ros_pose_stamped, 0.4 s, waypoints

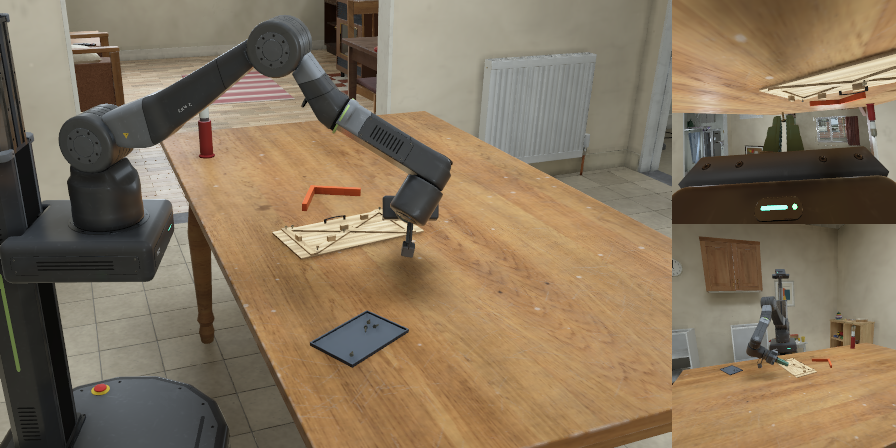R 694 13 835, 6 89 -46, -100 6 -1, 6. Base. Camera 490 -1420 1420, 3 92 -39, 100 -3 0
pose: {position: {x: 0.6942, y: 0.0126, z: 0.8348}, orientation: {x: -0.586, y: 0.621, z: 0.355, w: 0.381}}
gripper: {position: 0.0062}
base: {forward: 0.0000, left: 0.0000, turn_left: 0.000}

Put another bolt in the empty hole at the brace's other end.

pose: {position: {x: 0.7036, y: 0.0539, z: 0.8151}, orientation: {x: -0.558, y: 0.596, z: 0.391, w: 0.424}}
gripper: {position: 0.0002}
base: {forward: 0.0001, left: -0.0001, turn_left: 0.000}
